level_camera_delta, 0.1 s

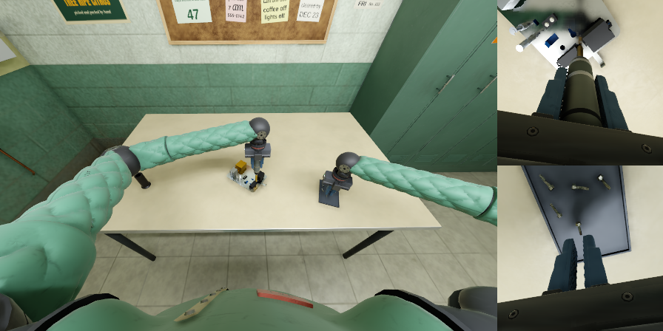R 392 688 447, -1 100 -1, 94 0 -35, 9. L 38 588 536, 0 100 0, 100 0 1, 30. Base. Head -1 47. Camera 734, 0 74 67, 100 0 0

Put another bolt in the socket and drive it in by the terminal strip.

R500500500500500500501 L500504500500500500471
